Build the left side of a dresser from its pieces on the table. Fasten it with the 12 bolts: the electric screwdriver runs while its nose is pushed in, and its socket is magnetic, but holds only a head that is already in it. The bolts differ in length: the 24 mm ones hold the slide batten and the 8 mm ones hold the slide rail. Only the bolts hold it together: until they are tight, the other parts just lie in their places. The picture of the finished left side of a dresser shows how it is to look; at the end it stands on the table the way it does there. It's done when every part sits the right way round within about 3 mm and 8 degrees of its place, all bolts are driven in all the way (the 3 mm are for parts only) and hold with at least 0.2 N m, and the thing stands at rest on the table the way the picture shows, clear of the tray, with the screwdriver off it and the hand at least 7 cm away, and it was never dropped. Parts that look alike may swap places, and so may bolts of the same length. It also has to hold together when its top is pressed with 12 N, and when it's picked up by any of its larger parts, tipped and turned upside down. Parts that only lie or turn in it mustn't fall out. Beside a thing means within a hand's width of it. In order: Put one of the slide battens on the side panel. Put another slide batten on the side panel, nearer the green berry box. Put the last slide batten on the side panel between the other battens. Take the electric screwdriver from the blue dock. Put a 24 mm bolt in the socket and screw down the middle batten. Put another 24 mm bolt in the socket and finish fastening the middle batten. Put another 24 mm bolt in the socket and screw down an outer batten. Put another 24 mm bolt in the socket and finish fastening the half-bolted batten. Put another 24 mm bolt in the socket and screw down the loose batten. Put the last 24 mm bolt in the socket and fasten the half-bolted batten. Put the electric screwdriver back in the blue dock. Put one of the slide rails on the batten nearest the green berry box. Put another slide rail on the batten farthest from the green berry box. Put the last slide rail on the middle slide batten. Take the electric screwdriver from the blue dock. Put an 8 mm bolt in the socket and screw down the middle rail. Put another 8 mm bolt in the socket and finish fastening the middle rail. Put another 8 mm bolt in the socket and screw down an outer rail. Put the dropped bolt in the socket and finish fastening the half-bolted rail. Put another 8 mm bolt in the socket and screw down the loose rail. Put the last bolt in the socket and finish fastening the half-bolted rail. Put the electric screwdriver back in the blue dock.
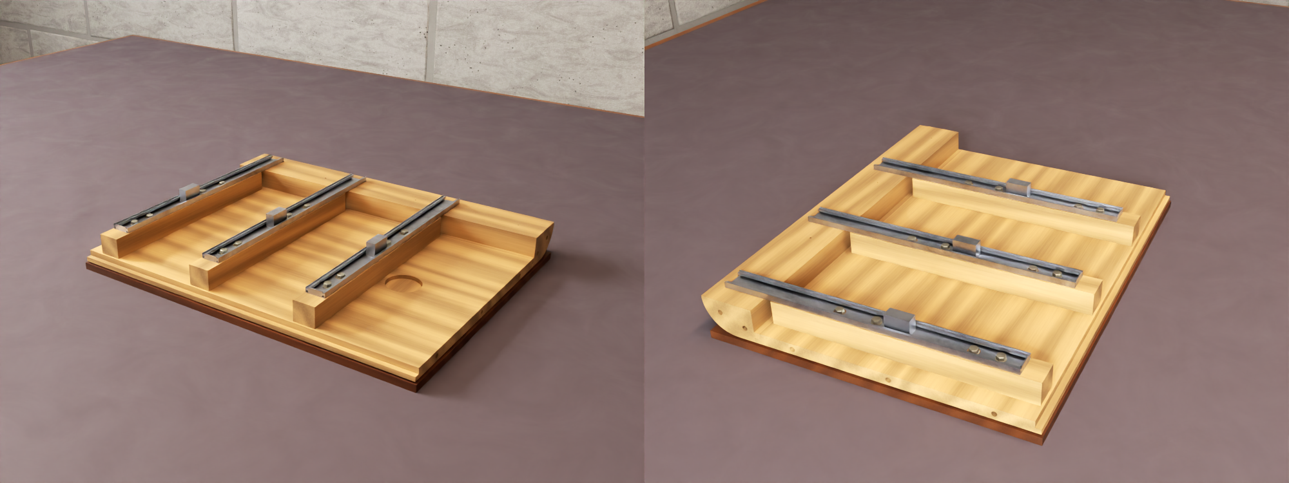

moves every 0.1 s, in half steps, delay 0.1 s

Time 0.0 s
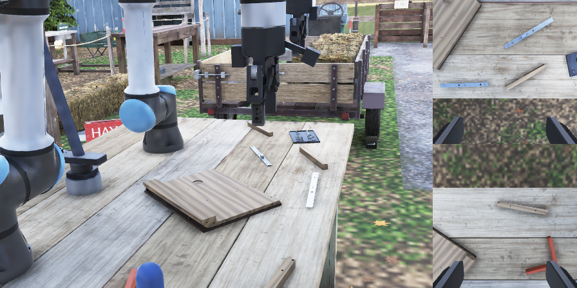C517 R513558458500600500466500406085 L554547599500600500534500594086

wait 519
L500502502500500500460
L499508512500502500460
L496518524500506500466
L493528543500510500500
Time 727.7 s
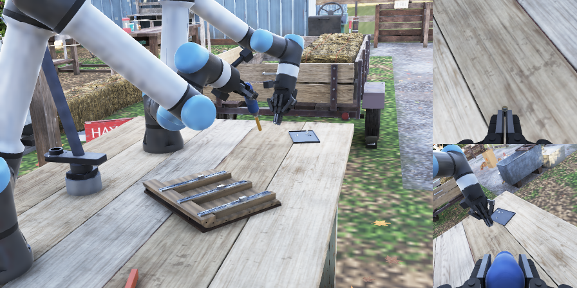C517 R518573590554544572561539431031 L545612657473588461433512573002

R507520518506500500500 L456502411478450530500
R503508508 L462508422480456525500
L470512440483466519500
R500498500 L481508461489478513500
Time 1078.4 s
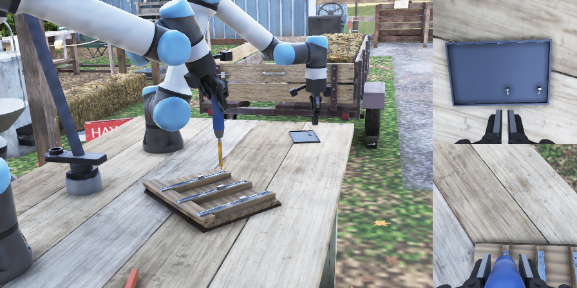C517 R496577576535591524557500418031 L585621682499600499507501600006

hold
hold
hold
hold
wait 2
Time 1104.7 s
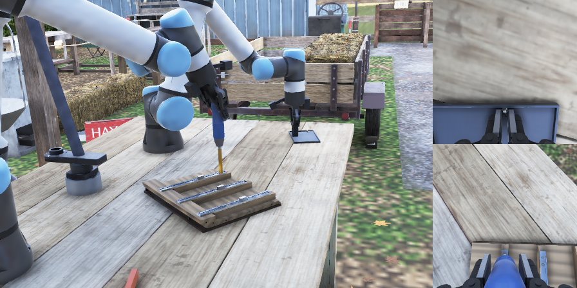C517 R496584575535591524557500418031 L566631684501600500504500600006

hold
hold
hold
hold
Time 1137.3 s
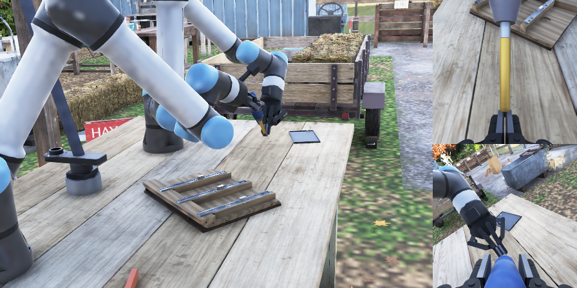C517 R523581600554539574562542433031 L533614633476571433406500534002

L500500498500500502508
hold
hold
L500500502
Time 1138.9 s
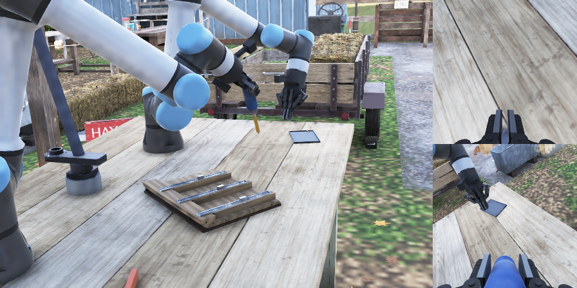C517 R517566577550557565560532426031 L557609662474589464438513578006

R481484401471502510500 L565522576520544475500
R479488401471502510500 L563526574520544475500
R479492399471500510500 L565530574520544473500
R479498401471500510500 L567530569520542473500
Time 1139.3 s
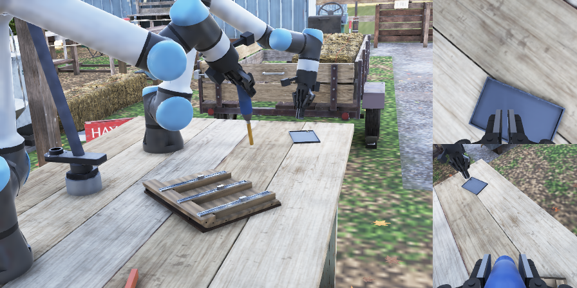C517 R512563553545575549557518420031 L573614680485598485474510596006

R479510401471500510500 L561530564518538477500
R479520405471502510500 L550528555515534479500
R482532413473502510500 L537522540511524483500
R485538423476500508500 L524514524509516489500
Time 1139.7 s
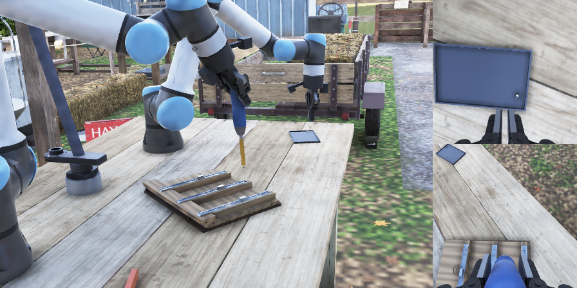C517 R507566535540585534556507418031 L584620691496600497498503600006

R488542443482500507500 L511508513506508494500
R491542461488500505500
R497534480 L500502500
R499520492
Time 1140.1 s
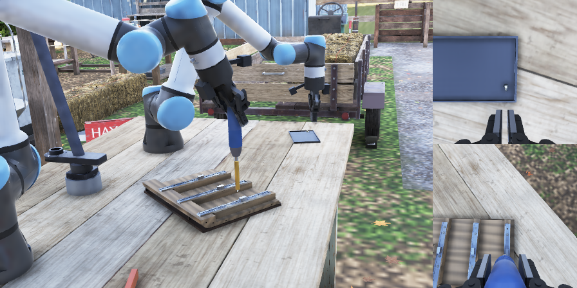C517 R505576523536590525556500417031 L586621694500600500503500600006

R500510498 L500500500
R502502500498500500500
hold
hold
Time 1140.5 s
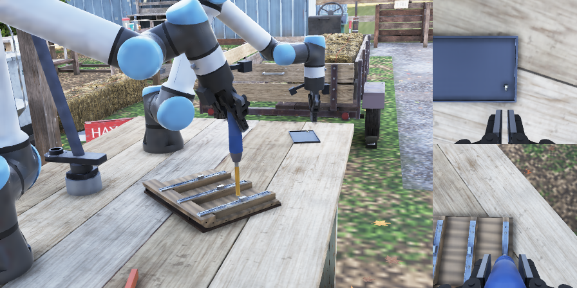C517 R505577523536590524556499417031 L586621694500600500503500600006

hold
hold
hold
hold
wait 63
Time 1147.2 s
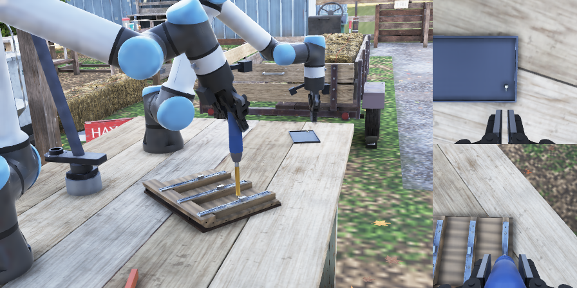C517 R505578523536590524556499417031 L586621694500600500503500600006

hold
hold
hold
hold
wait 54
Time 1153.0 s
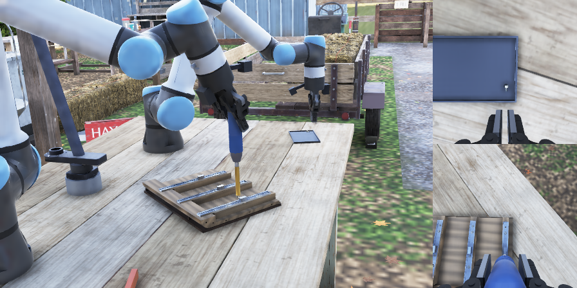C517 R505578523536590524556499417031 L586621694500600500503500600006

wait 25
R498498500
R496502496
R494506494
R496508494
R498510498
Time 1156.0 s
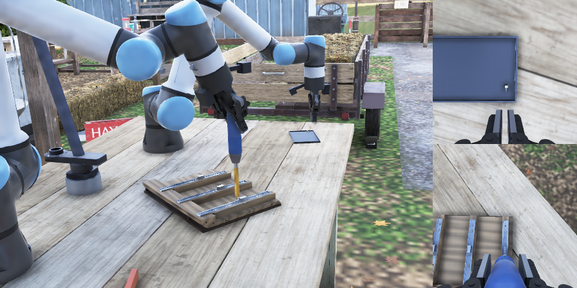C517 R504578523536590524556499417031 L586621694500600500503500600006

R500510500
R500508500
R500506500
R500506500
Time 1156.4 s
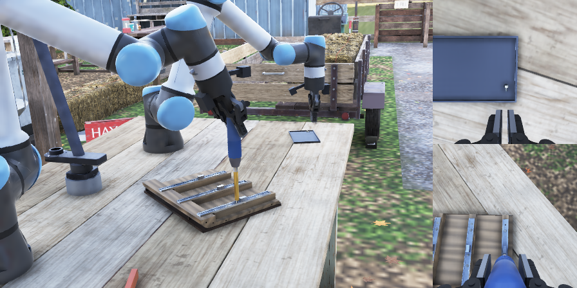C517 R504581522536590524556499417031 L586621694500600500503500600006

R500506500
R500508500
R498508500
R498508500
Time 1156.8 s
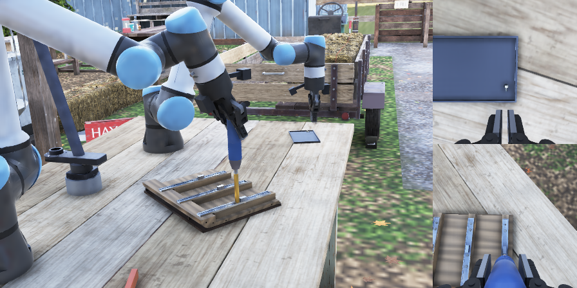C517 R504582522536590524556499417031 L586621694500600500503500600006

hold
R500508500
hold
hold
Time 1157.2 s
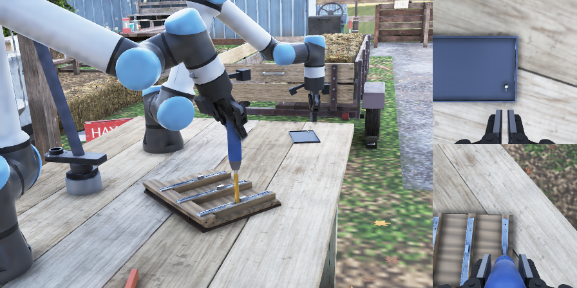C517 R504582522536590524556499417031 L586621694500600500503500600006

R498508500
hold
R500508500
R500508500
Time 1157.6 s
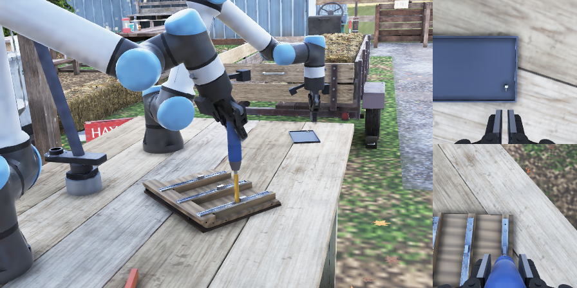C517 R504583522536590524556499417031 L586621694500600500503500600006

hold
hold
hold
R500508500
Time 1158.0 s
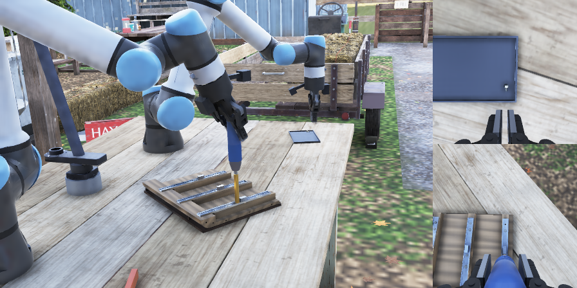C517 R504583522536590524556499417031 L586621694500600500503500600006

R500510500
hold
hold
hold
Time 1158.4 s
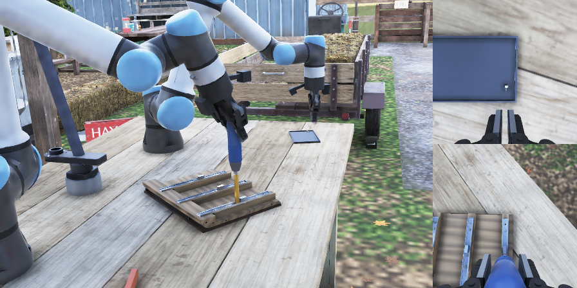C517 R504583522536590524556499417031 L586621694500600500503500600006

hold
hold
hold
hold
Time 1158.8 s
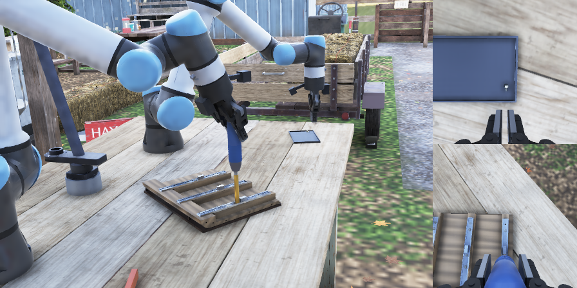C517 R504583522536590524556499417031 L586621694500600500503500600006

R498508500
hold
hold
hold
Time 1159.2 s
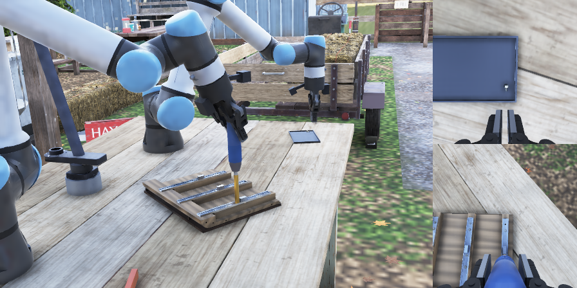C517 R504583522536590524556499417031 L586621694500600500503500600006

R500508500
hold
R498508500
hold
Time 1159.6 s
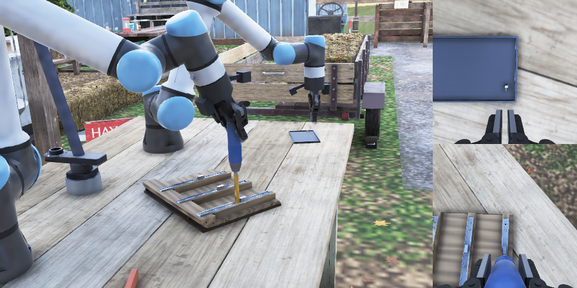C517 R504583523536590524557499418031 L586621694500600500503500600006

hold
R500508500
hold
R498510500
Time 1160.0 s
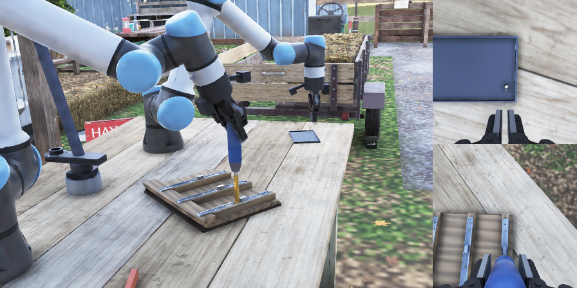C517 R504583522536590524557499418031 L586621694500600500503500600006

hold
hold
hold
hold
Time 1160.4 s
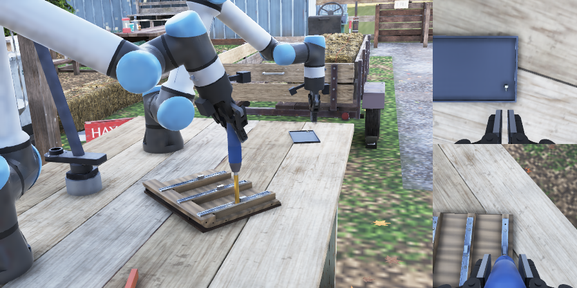C517 R504584522536590524556499417031 L586621694500600500503500600006

hold
hold
hold
hold
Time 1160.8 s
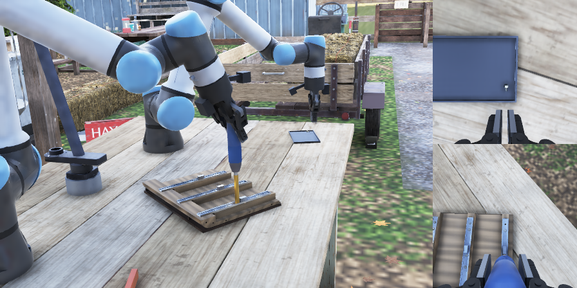C517 R504584523536590524556499417031 L586621694500600500503500600006

hold
hold
hold
hold
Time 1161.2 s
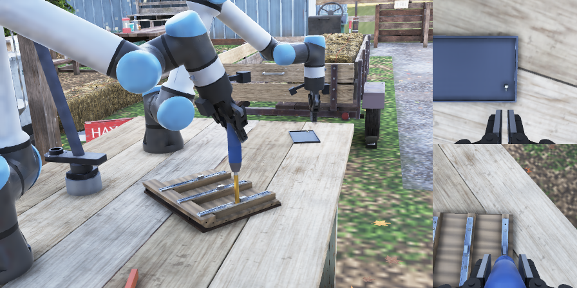C517 R504584523536590524556499417031 L586621694500600500503500600006

hold
hold
hold
hold
